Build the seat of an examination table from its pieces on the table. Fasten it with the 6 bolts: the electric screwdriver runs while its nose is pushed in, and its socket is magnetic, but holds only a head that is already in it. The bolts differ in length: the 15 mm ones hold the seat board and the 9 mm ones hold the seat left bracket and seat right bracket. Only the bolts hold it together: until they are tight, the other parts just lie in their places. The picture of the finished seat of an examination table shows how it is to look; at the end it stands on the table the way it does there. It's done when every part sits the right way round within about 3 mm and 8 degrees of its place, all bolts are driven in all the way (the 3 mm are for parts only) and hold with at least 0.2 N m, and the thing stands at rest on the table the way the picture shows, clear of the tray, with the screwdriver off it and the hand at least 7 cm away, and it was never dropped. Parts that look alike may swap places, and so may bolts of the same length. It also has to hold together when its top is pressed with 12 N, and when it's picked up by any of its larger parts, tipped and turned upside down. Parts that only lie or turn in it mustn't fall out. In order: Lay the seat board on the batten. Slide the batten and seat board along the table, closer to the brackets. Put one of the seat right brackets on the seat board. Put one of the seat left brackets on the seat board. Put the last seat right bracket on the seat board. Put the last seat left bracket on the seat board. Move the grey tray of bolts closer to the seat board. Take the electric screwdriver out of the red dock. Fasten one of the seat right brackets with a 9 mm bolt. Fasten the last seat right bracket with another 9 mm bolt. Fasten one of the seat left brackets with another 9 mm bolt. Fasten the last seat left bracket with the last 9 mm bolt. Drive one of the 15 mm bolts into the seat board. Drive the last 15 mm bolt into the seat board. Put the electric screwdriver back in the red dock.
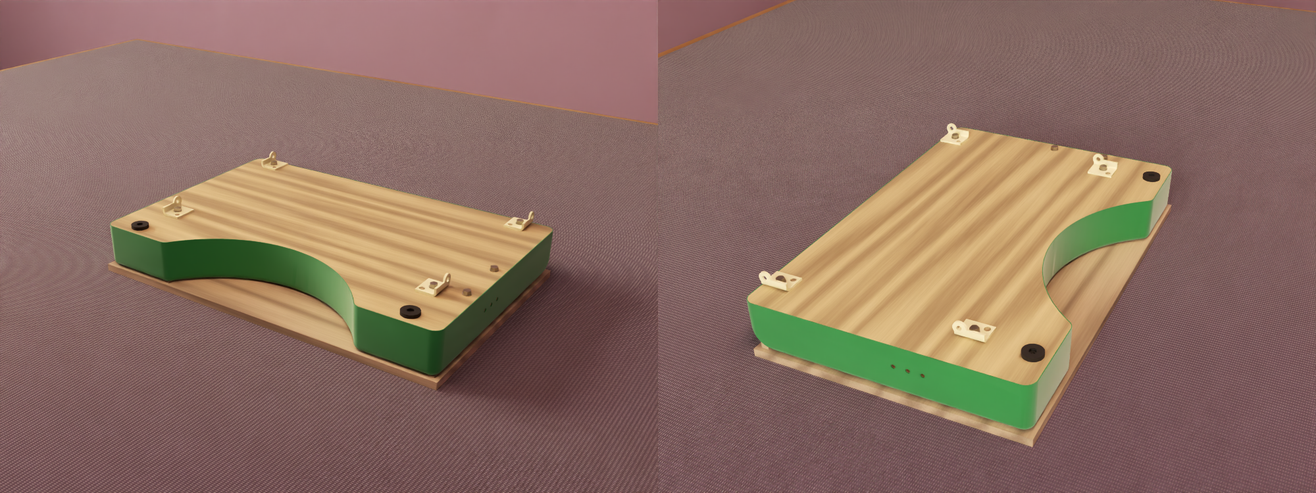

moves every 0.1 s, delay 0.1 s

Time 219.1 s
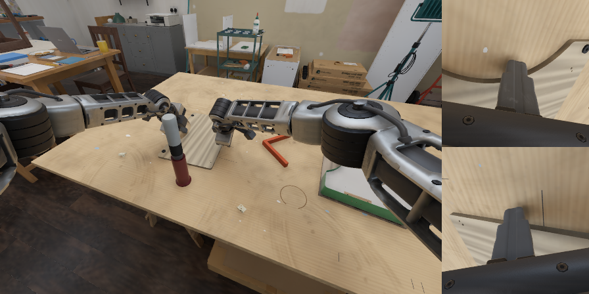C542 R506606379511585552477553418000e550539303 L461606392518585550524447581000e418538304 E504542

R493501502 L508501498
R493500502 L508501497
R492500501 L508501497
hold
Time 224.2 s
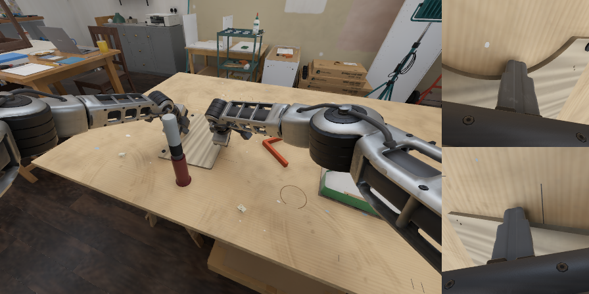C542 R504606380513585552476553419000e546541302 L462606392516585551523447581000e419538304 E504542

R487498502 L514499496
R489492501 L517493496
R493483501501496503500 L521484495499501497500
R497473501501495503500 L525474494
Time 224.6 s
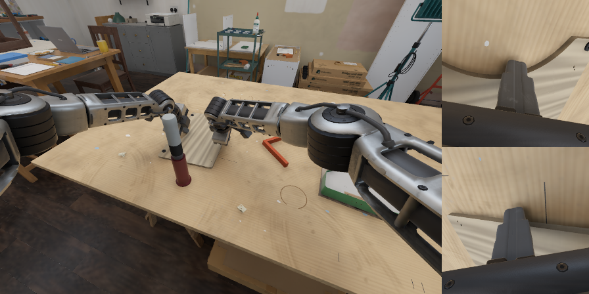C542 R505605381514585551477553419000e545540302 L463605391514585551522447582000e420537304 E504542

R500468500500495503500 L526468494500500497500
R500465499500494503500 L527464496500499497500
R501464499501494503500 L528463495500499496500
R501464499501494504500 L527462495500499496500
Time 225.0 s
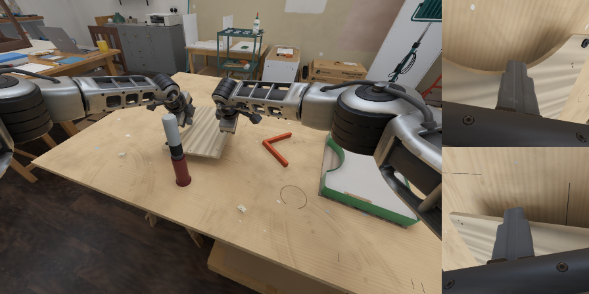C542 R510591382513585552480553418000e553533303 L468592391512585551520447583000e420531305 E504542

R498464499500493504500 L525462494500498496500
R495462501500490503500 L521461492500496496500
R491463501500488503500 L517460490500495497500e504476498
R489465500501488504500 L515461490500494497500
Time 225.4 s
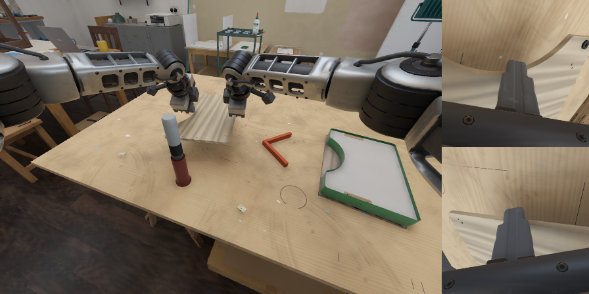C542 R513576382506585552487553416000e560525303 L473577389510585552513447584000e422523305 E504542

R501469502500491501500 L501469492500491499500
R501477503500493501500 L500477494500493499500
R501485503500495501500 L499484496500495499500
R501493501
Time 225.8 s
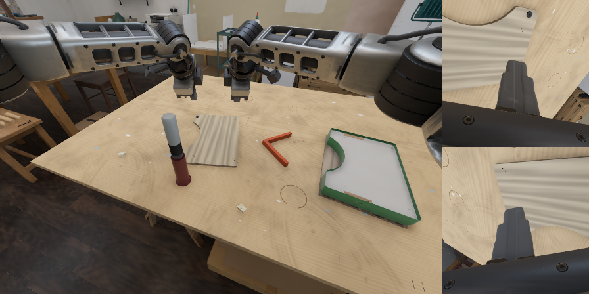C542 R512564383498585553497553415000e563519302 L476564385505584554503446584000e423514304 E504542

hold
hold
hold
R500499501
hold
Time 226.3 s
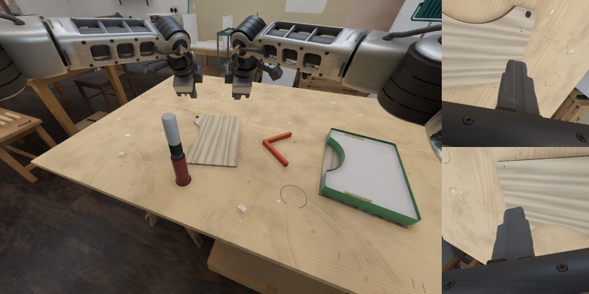C542 R512563383497585553498553415000e563519302 L476563385505584553502446584000e423514304 E504542

R500500500
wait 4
L500499500
hold
hold
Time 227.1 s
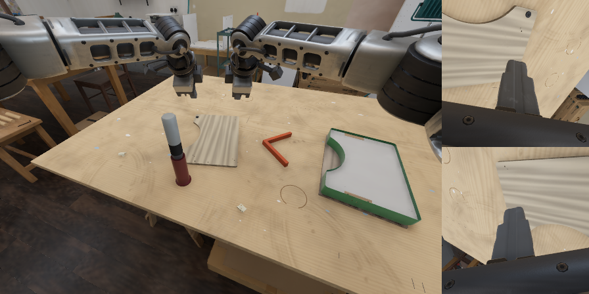C542 R512563383497585553498553415000e563519302 L475563385505584553502446584000e423514304 E504542

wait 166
R500501500 L500501500
R503507501 L499508501
R508516501500501499500e505503500 L497516503500501500500
R513527501500502499500 L495527505499502500500
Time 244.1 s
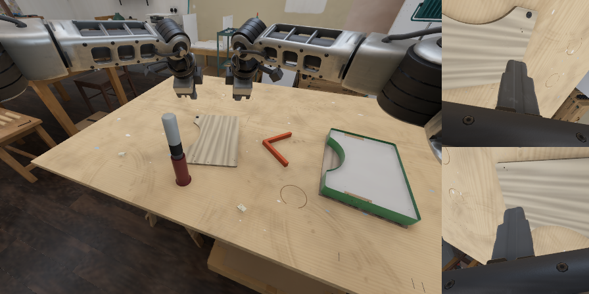C542 R513567383498585553497553415000e564520302 L475567386505584553503447584000e423516304 E504542

R517535501500502500500 L493535506500503500500
R519541502500502500500 L493541506500503500500
R518542502500502500500 L493542506500503500500
R513539501500502500500 L496538504
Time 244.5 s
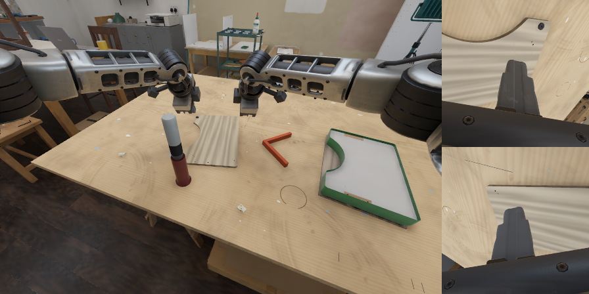C542 R520581384500585553495553415000e568525302 L472581388507585553506447585000e422522305 E504542

R508534500 L498533502500501500500
R503526500 L500525500500501500500
R501520500 L500519500
R499511500 L500510500
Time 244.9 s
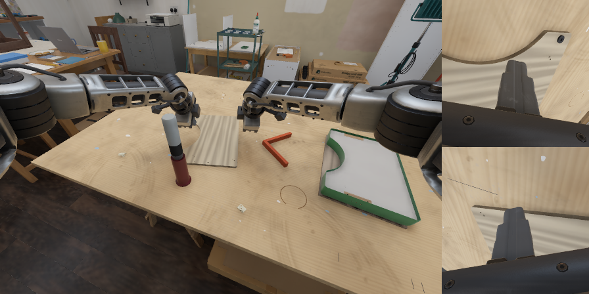C542 R523595384500585553494553415000e570533302 L472594389508585552508447584000e423530306 E504542

hold
L500500500
hold
hold
hold
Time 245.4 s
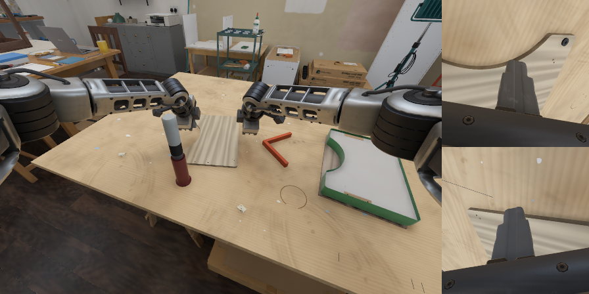C542 R523596384500585553494553415000e569534302 L472596389508585552508447584000e423531306 E504542

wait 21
R499504500 L501503499
R497510500 L502510498
R494516500 L503516498
R494516499500501500500 L502517498
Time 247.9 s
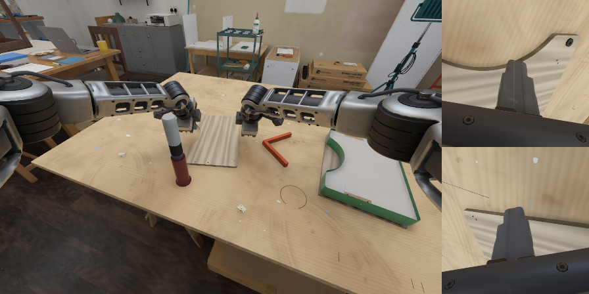C542 R522599384500585553494553415000e568535303 L472599388508585552508447585000e423532306 E504542

R495515499 L502516497e503504501
R496513500e493505500 L503513498
R496510501 L505509499e505504501
R494504502 L506505499
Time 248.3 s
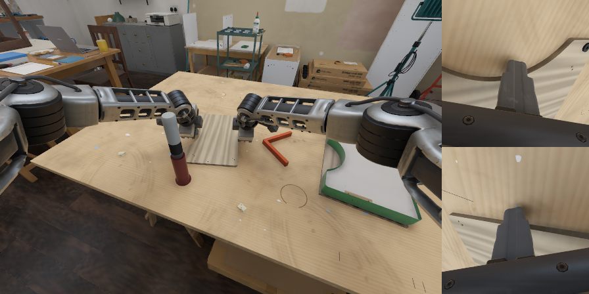C542 R520605384501585553493553415000e565540303 L473605387508585552508447584000e425534306 E504542

R492504500 L507505499500499500500
R492500501 L508501500
R492500501 L509501499
hold
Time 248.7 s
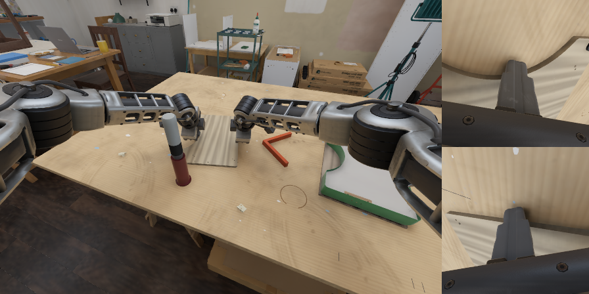C542 R518606385502585553493553415000e562540303 L475606388507585553507447584000e427535307 E504542

hold
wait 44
L509500498
R488500500 L512501498
R485500500 L516501498
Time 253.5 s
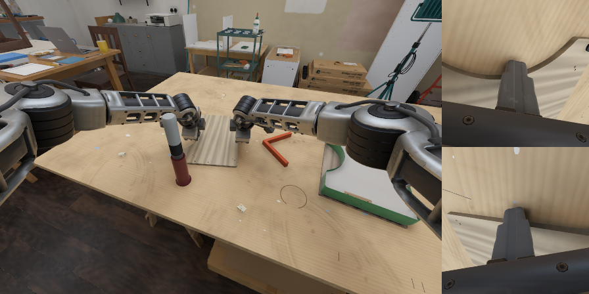C542 R518606385503585553493553415000e561540303 L475606388506585553507447584000e427535307 E504542

R484500500
R484499500 L517500497
R483494499 L517495497
R483487500 L516488498
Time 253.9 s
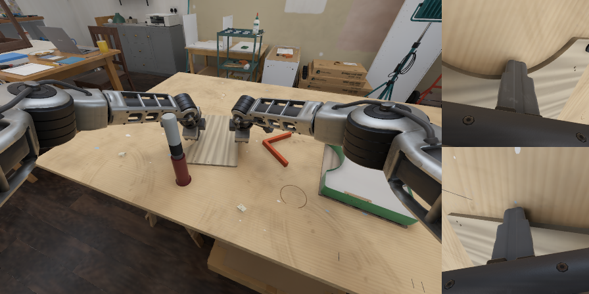C542 R518606385505585553493553415000e560540303 L475606388504585553506447585000e428535307 E504542

R483479499 L516479498500504496500
R483475499 L516474498
R483474499 L516473498
R483475499 L516473498
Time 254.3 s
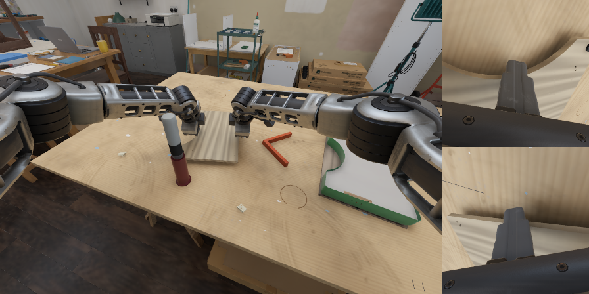C542 R518598386505585553493553415000e561535303 L474598388504585553506447585000e427530307 E504542

R482474498 L516473498
R482474498 L516473497
R482474499 L516473497
R483474499 L516474498
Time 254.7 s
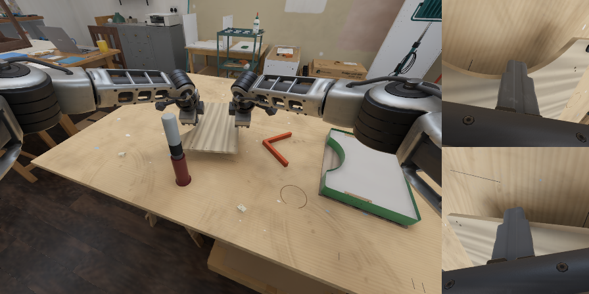C542 R518589386505585552493553415000e562531303 L474589388504585553506447585000e426527306 E504542

R483473499 L516474498
R483474499 L516475498
R483477499 L516478498
R482483498501496504500 L516482498e502490500
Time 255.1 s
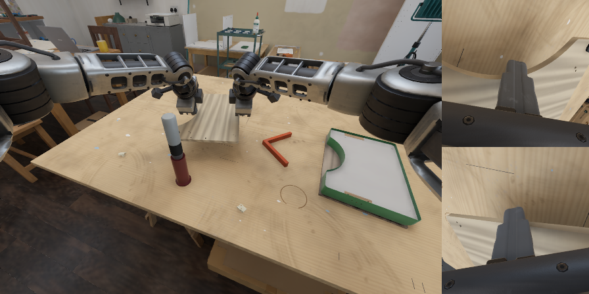C542 R517579386505585552493553415000e562526303 L474580389504585553506447585000e425523306 E504542

R483489498 L516488497
hold
hold
hold
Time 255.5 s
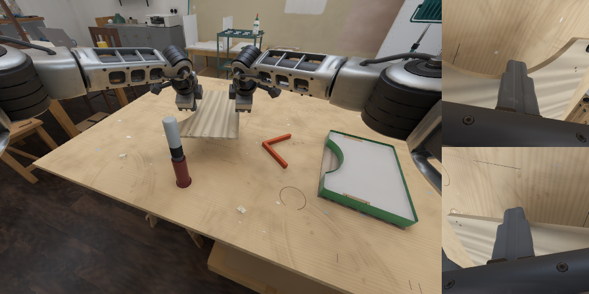C542 R517577386505585553493553416000e562525303 L474578389504585553506447585000e425522306 E504542

hold
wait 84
R484496498 L517494497
R484491497 L517489496500503496500
R485485498500495504500 L518483495500502496500
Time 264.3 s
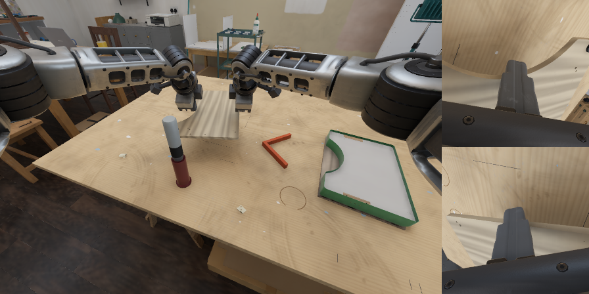C542 R517576386505585553493553416000e562525303 L474577389504585553506447585000e425522306 E504542

R487482499500493504500 L519481494500501496500
R488483498501493504500 L521481494500501496500
R489484497501493504500 L522483493501500496500
R490486497500492504500 L522484492501500496500
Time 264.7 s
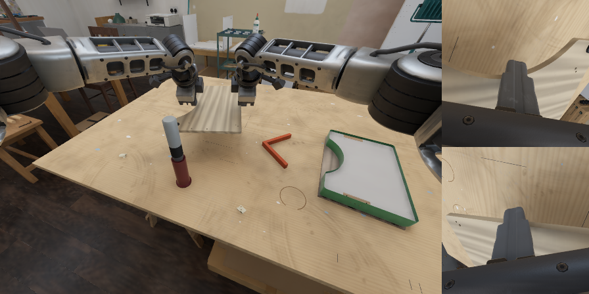C542 R518571387503585553495553415000e563523303 L475571388502585552503448585000e426519305 E504542

R490488496500492504500 L522487491500500496500
R490491495500493504500 L522488491500500496500
R490491496500492503500 L522490491500500496500
R489492497500492503500 L521491491500500496500
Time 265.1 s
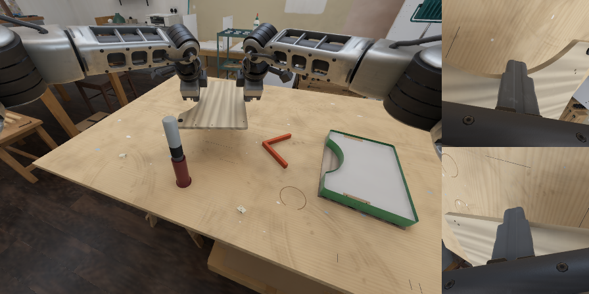C542 R521566386500585553500553415000e567521302 L477567386499585553498447585000e427516305 E504542

R490493497500492504500 L521493491500500496500
R490494496501492504500 L522493491501500497500
R491495495501492504500 L522494490501499497500
R490495495500492504500 L522494490500499496500
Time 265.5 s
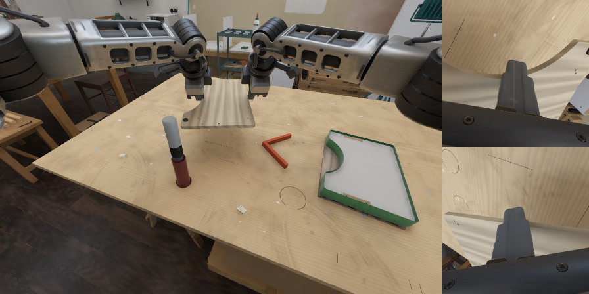C542 R524564386497585552505553415000e571520301 L480565383496585553493447585000e429514305 E504542

R489495495500492503500 L522495491500500496500
R489495496500492503500 L522495491500500496500
R489496496500492504500 L522494491501500496500
R488496495500493504500 L522494491501500496500
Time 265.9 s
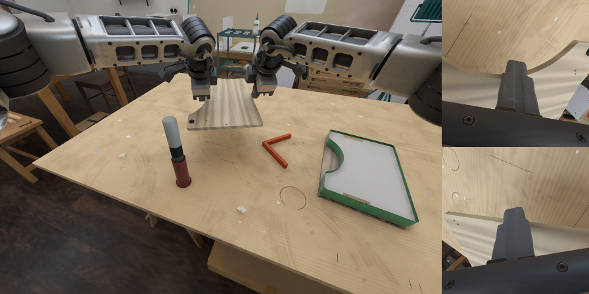C542 R526563385495585552511552415000e574520301 L483564380493585552488448584000e432513306 E504542

R486497495500494504500
hold
hold
hold
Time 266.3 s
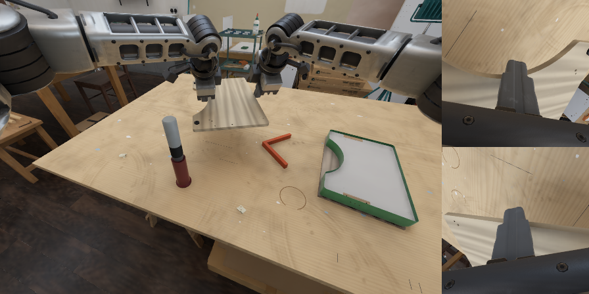C542 R528562385493585552513552416000e576520300 L485563378491585552485447584000e433512306 E504542

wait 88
R483499496 L516497498 B500500498
R484499496 L517497498 B500500497
R486499495 L519497499 B500500495
R486498495500497504500 L519497499501505496500 B500500494
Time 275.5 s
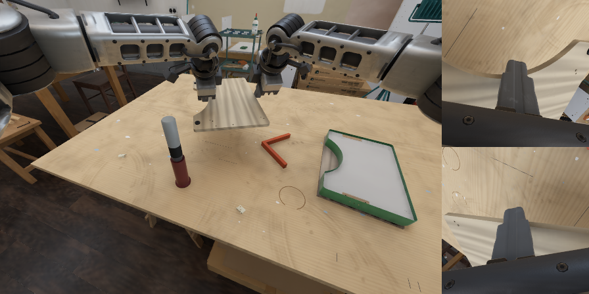C542 R528563385493585552513553416000e576520300 L485563378491585552485447584000e433512306 E504542

R486498495 L519497498 B500500492
R486498495 L519497498 B500500491
R486498496 L519497498 B500500490
R486498496499497504500 L518497498 B500500489
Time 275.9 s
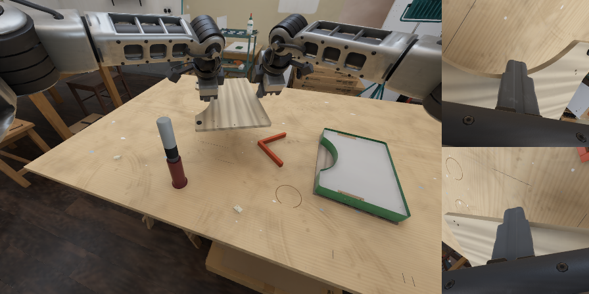C542 R530563385493585552512553416000e578520300 L487563379492585552486447584000e434512306 E504542

R486498495 L518497498501505496500 B500500487
R486498495 L519497498 B500500486
R487498496 L519497498 B500500485
R486498496 L519497498 B500500484
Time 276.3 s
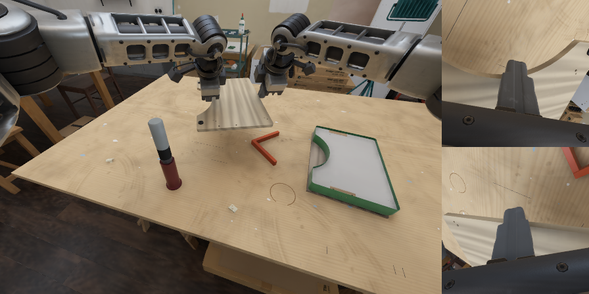C542 R532563385494585552511552415000e578520300 L488563379492585552487447584000e435512306 E504542

R485498496500497504500 L518497499501505496500 B500500482
R485498495 L518497498 B500500481
R485498495 L518497498 B500500481
R485498496 L518496498 B500500480
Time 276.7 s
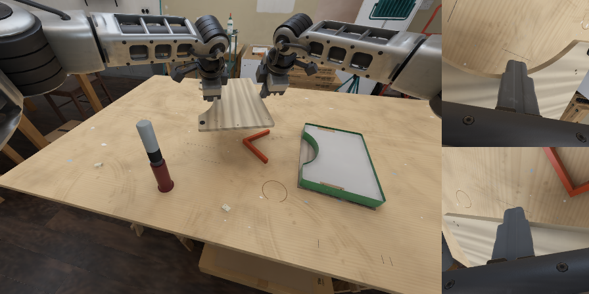C542 R533563384494585552510552415000e579520299 L490563379493585552488447584000e436512306 E504542

R485498496 L517496498 B500500479
R485498496500497504500 L518497498 B500500478
R485498496 L518497498500505497500 B500500477
B500500477
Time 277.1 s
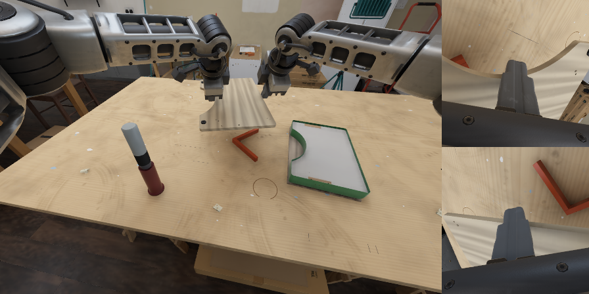C542 R534563384494585552509552415000e580520299 L491563379493585552488447584000e437512306 E504542

R484498496 L517497497501504496500 B500500477
B500500476
R484498496 L517497498 B500500475
B500500475
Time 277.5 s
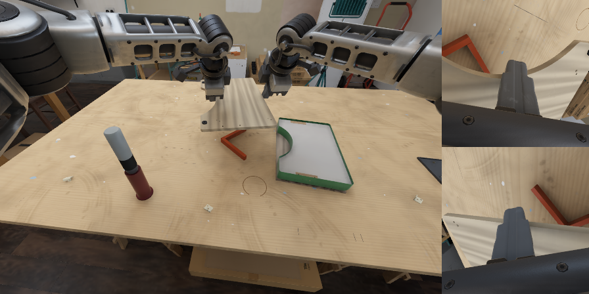C542 R535563384494585552509552415000e581520299 L491563379493585552489447584000e437512306 E504542

B500500476
B500500476
B500500475
R483498497 L516497498 B500500475
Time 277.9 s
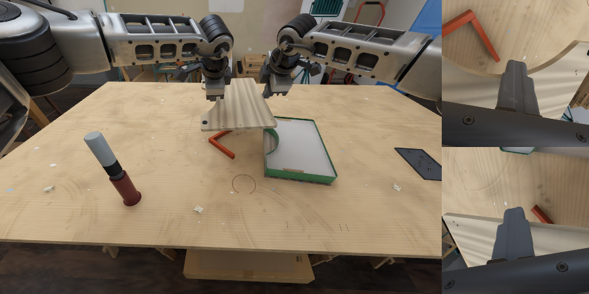C542 R535563384495585552509552415000e581520299 L492563379493585552489447584000e438512306 E504542

B500500475
B500500476
B500500476
R481498496 L514497497 B500500476
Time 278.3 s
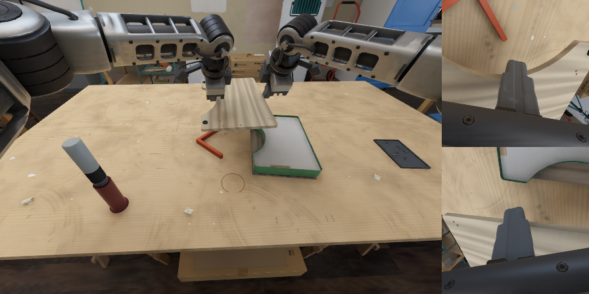C542 R535563384494585552509552415000e581520299 L492563379493585552489447584000e438512306 E504542

B500500477
R481498497 L513497498 B500500478
R480498497 L513497498 B500500478
B500500479
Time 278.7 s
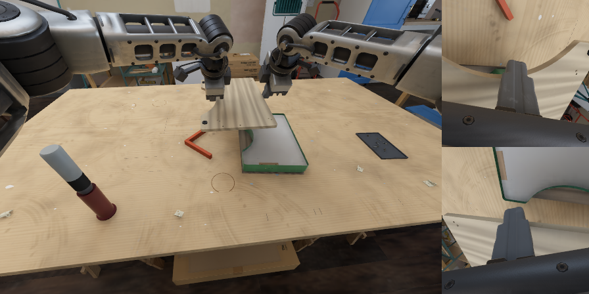C542 R535563384494585552509552415000e581520299 L491563379493585552489447584000e437512306 E504542

R481499497 L513497498 B500500480
R480498497 L513497498 B500500481
R480498497500495503500 L513497497 B500500481
R480498497 L513497497501503496500 B500500482
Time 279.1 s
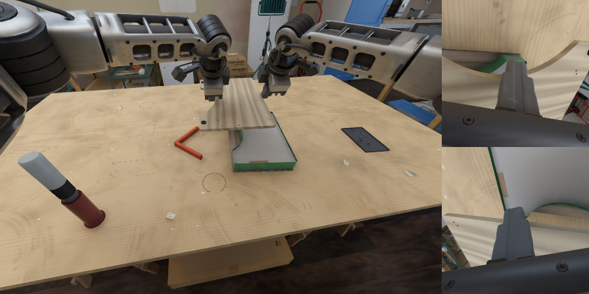C542 R534563384494585552510552415000e580520299 L491563379493585552489447584000e437512306 E504542

R479498497 L512497498 B500500484
R479498497 L511497498 B500500485
R479498497500495504500 L512497498 B500500486
R479498497 L512497498501503496500 B500500487
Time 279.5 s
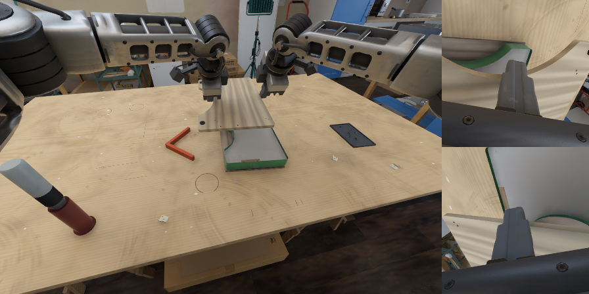C542 R533563385495585552511552415000e579520299 L489563379493585552488447584000e436512306 E504542

R479499497 L512497498 B500500489
R478499497 L511496498 B500500490
R478498497500495504500 L511496498501503496500 B500500491
R479498496 L512497498 B500500493
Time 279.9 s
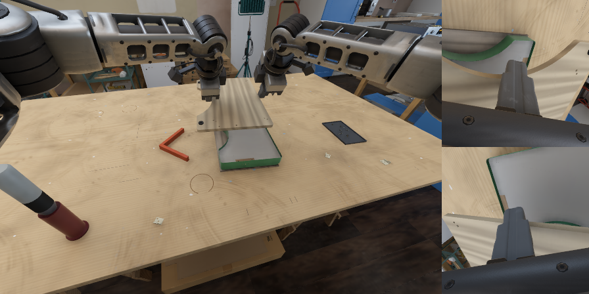C542 R531563385494585552511552416000e578520300 L488563379492585552487447584000e435512306 E504542

R479498496 L512497498 B500500494
R478499497500495504500 L511497498 B500500496
R478498497 L511497498501503496500 B500500497
R478498497 L511497498
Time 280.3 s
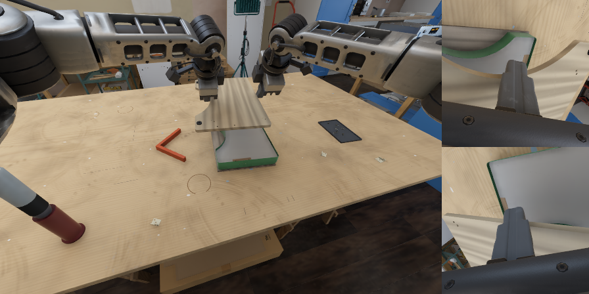C542 R530563385493585552512553416000e578520300 L487563379492585552486447584000e434512306 E504542

R478498497500495504500 L511497498
R479498496 L512496498
R480498496 L513496498500503496500
R480498496 L513497498
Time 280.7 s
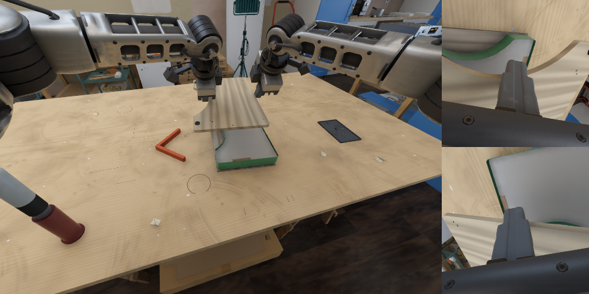C542 R528563385493585552513553416000e577520300 L485563379491585552486447584000e433512306 E504542

L514497498
hold
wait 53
R483499496 L515498499
R486504499499495504500 L518503501
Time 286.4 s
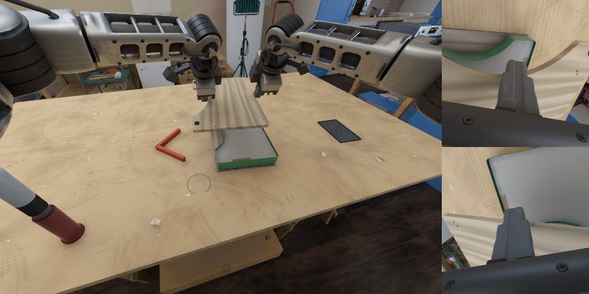C542 R528563385493585552513553416000e576520300 L485563378491585551485448584000e433512306 E504542

R489510502 L521509504
R492514505499495503500 L524514506500503496500
R493517506499495503500 L526517507
R494519506498495504500 L526518507500502496500
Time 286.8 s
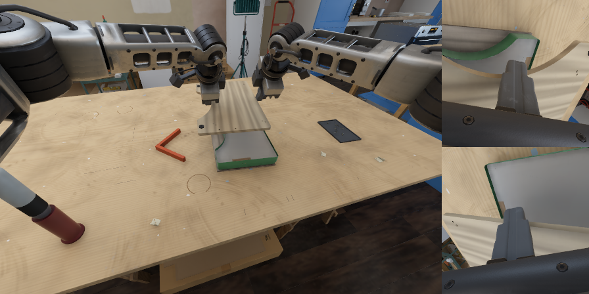C542 R531568388493586551514552415000e576523300 L488568381491586551485448584000e437515307 E504542

R495520505 L526519507
R494519506499495503500 L526518507500503496500
R494520506 L527519508499503496500
R494520506499496503500 L527519508
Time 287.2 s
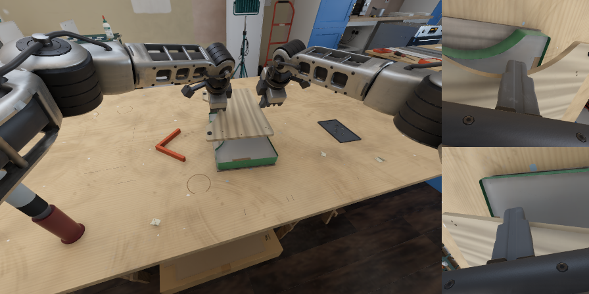C542 R536577392492587549516550415000e574528301 L493577385491586549483450585000e444521309 E504542

R494522506499496504500 L527519506500502496500
R492521506499495504500 L525519504
R491521505 L523520504
R487517502 L520518502501503496500
